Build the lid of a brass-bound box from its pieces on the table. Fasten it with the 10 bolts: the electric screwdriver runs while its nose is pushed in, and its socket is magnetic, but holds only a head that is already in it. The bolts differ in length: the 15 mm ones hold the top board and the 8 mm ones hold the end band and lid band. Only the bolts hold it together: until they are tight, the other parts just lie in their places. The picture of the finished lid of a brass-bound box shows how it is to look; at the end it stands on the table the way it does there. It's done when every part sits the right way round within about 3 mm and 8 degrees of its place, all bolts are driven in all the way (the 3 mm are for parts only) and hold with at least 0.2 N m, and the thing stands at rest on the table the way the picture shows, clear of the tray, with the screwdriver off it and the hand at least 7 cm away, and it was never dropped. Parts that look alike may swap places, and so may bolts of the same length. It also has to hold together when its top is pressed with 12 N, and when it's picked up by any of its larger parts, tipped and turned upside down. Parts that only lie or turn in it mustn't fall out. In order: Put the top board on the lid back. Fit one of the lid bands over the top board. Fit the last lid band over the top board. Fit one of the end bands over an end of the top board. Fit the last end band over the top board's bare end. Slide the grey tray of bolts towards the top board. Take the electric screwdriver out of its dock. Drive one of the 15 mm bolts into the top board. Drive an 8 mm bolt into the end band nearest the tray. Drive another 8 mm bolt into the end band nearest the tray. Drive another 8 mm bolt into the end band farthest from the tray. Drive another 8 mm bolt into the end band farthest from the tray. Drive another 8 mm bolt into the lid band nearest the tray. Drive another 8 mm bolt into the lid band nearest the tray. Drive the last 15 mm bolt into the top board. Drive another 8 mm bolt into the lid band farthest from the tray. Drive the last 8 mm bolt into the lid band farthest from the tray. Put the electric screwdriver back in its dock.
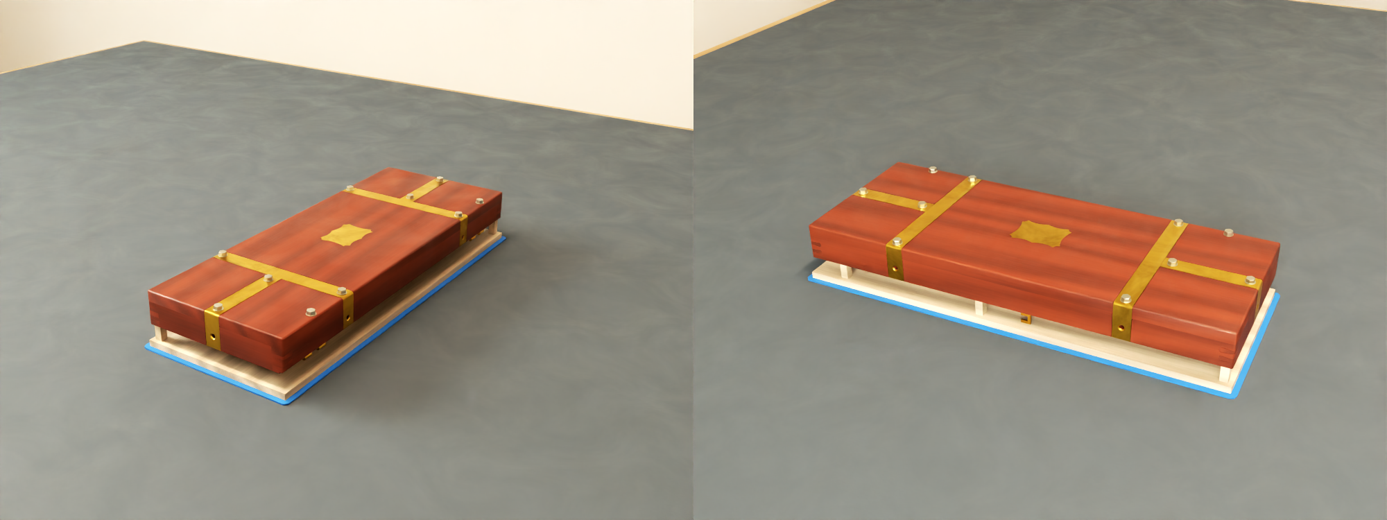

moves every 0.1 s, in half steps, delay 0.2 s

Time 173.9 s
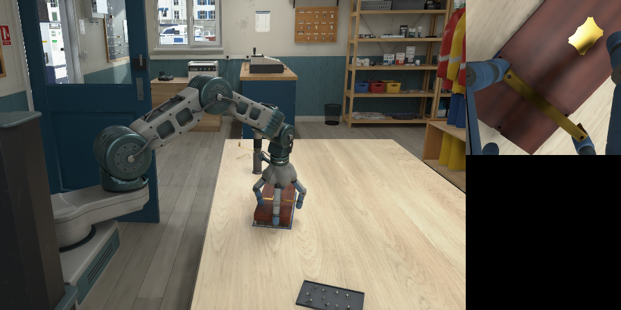C516 R537632563504598522598501479106t500440657i598500656m500564658r403500656e484532512

R490502510
R490500510
R490502507
R490502504
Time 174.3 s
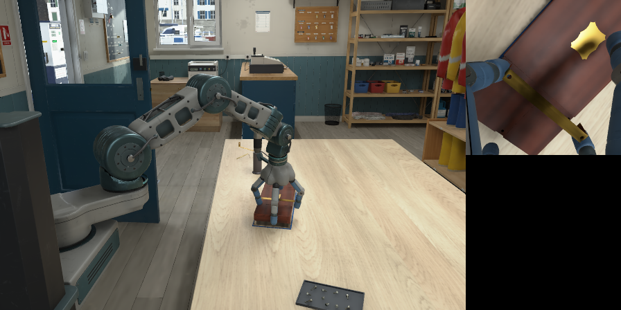C516 R535632564504598522598501479106t500440657i598500656m500565658r403500656e482532513

R492500500
R492500500500498500500
R493500501
R494500503500498500500
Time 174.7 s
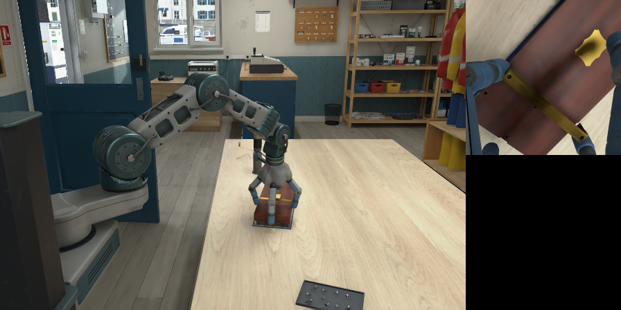C516 R533632565504598521598500479106t500440657i598500656m500564658r403500656e481531514

hold
R496502501t500511499
R496502501500500500500
R496500501500502500500
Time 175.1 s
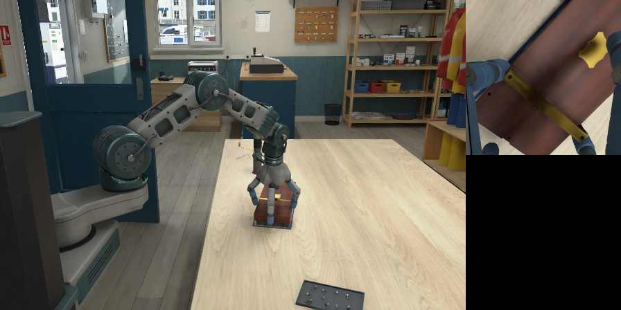C516 R533632565504598521598500480106t500440657i598500656m500565658r403500656e481530514

R496500501
R496502498499504501500
Rm500479498
R497502500
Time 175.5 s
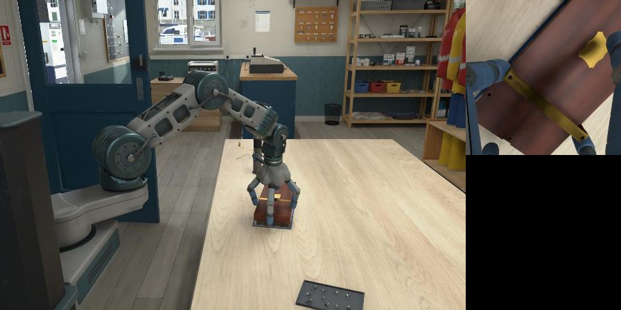C516 R533632564505598521598500479106t500441657i598500656m500565658r403500656e481530514

hold
hold
hold
R500502500500498500500
hold
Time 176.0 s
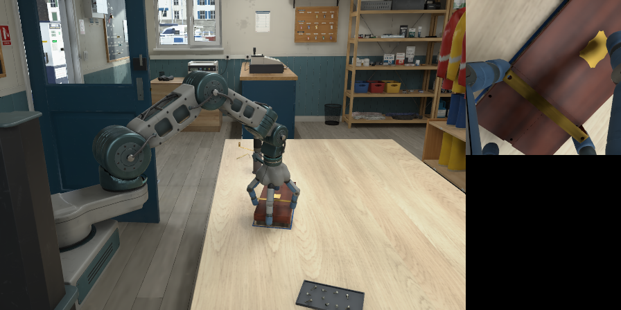C516 R532633565505598521597500477106t500441657i598500656m500565658r403500656e481530514

hold
Rt500511500
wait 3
R500502500m500480499
Re493508510
hold
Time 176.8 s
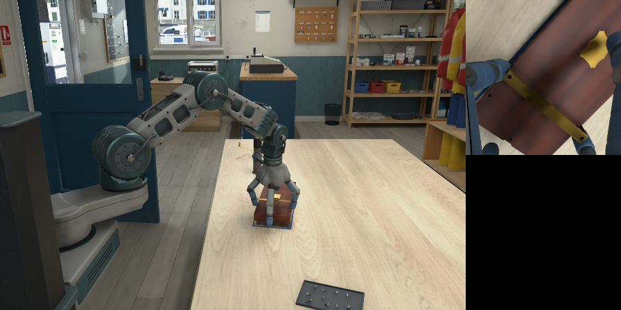C516 R533633564505598521598500478106t500440657i598500656m500565657r403500656e481530514

hold
hold
Rt500510499m500481499
R503502503m500482499
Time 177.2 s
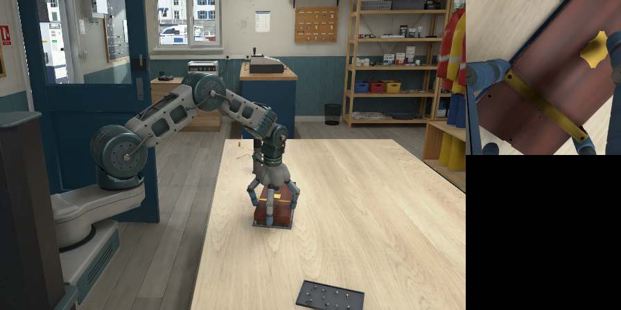C516 R533633564505598521598500478106t500440657i598500656m500565657r403500656e480531516

Rt500509499m500483499
R503504503
R501508499t500508500m500486500
R500504500
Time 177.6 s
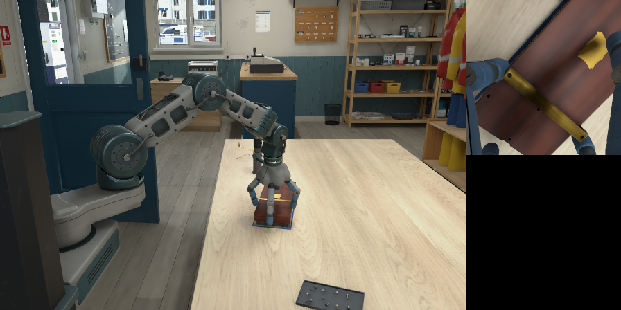C516 R533633565505598521598500478106t500440657i598500656m500564657r403500656e480532516

R499504501
R496510498
R497510497
R497508497
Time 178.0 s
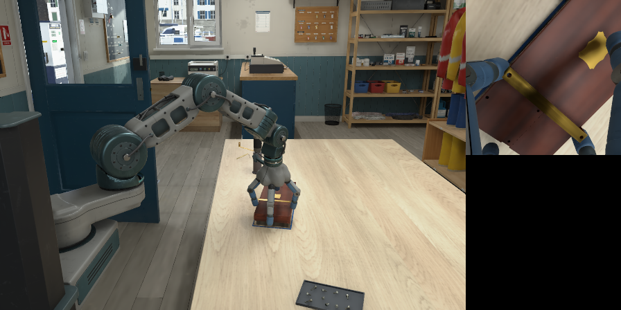C516 R533634565505598521598500478106t500439657i597500656m500564657r403500656e480532516

R499512499
R499516499
R499516499
R499514499
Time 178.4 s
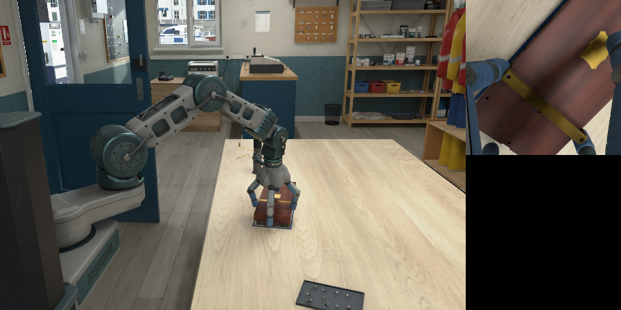C516 R533634565505598521598499478107t500439657i597500656m500565657r403500656e480532516

hold
hold
hold
hold
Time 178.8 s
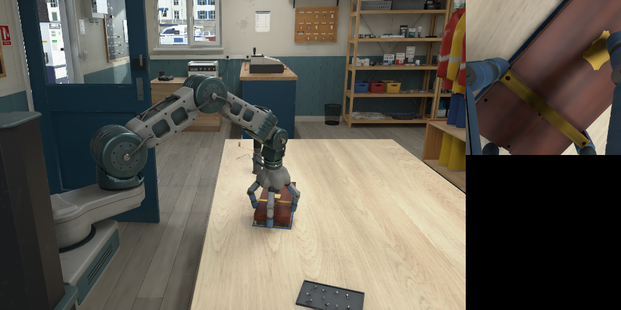C516 R533635565505598521598500478108t500439657i597500656m500565657r403500656e480533516

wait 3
Rt500506500m500490500
Rt500501500m500498500
Rt500498500m500501500
Rt500496500m500503500
Rt500492500i503500498m500505500r497500498
Rt500491500i514500492m500506500r486500492
Rt500495500i518500489r485500491
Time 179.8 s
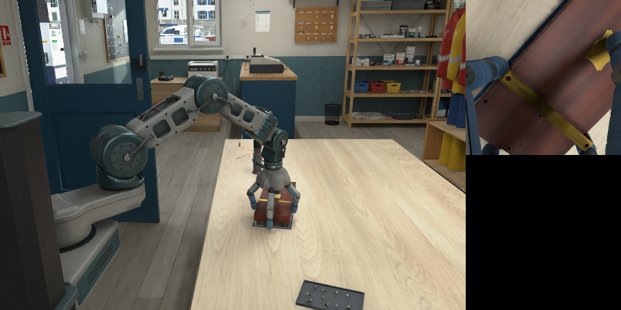C516 R533636565505598521598500478115t500435657i598500656m500569657r403500656e481533516

Ri516500490m500500501r481500488
Ri511500492m500498500r486500490
Ri508500494r490500492
Ri507500495r495500495
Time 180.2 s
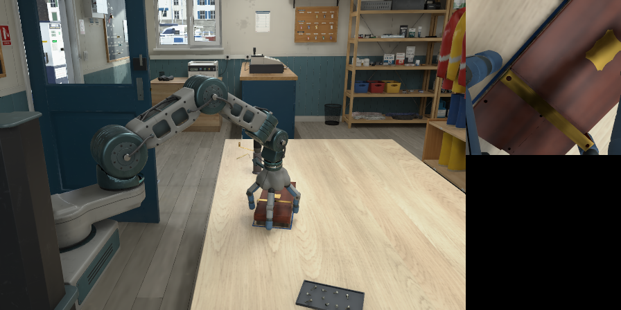C516 R533636565505598521598500478126t500428657i615500645m500573658r384500645e481533516

Ri505500496
hold
Ri501500499r499500499
hold
